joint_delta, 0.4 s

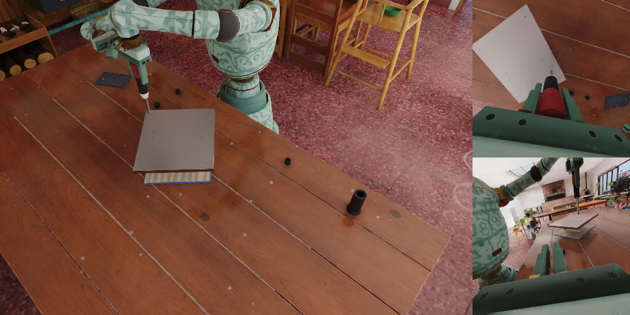R joints 64 39 -53 64 -67 106 -127, 538 -158 179, -26 97 -4, 97 26 0, 9. L joints 123 34 -100 66 -117 123 4, 609 264 304, 0 -1 -100, 25 -97 1, 37. Torso joints 246. Base. Camera 896 1238 972, -38 -55 -74, -82 57 -1

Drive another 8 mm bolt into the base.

R500500500500500500500501 L466516476405499460407463 B500500500
